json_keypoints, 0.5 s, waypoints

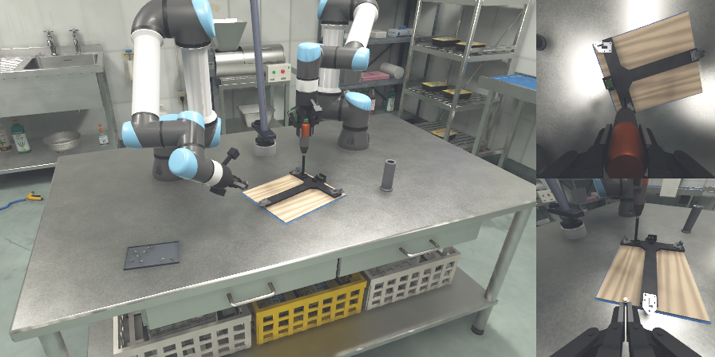R 413 -229 95, -40 70 -59, 87 50 0, 2. L 299 47 207, 0 1 -100, 0 -100 -1, 35. Camera 1451 -522 700, -82 31 -48, 35 94 0
{"right": {"points": [461.0, -312.8, 165.6, 403.1, -234.1, 95.0, 421.9, -223.3, 95.1]}, "left": {"points": [299.5, 46.3, 326.6, 299.3, 19.4, 206.4, 299.2, 74.6, 206.7]}}

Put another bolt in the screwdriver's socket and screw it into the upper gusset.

{"right": {"points": [461.0, -312.8, 165.6, 403.9, -233.7, 95.0, 421.2, -223.7, 95.1]}, "left": {"points": [298.5, 47.3, 319.6, 298.5, 37.4, 199.6, 298.5, 57.7, 199.6]}}
